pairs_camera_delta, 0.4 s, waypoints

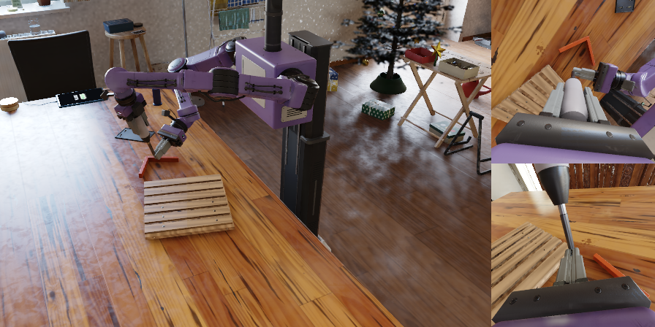R -327 -33 1773, -51 76 -40, -82 -29 49, 2. L -364 -127 1656, 18 65 73, 53 -69 49, 37. Base. Camera 987, 0 -86 -52

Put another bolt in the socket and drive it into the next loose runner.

R: position x=+1 y=+0 z=+1 rotation rx=-0.1 ry=-0.2 rz=+0.1 grip=-2 | L: position x=+2 y=+1 z=+3 rotation rx=+0.3 ry=+0.1 rz=-0.6 grip=-9 | base forward=+0 left=+0 turn_left=+0.0
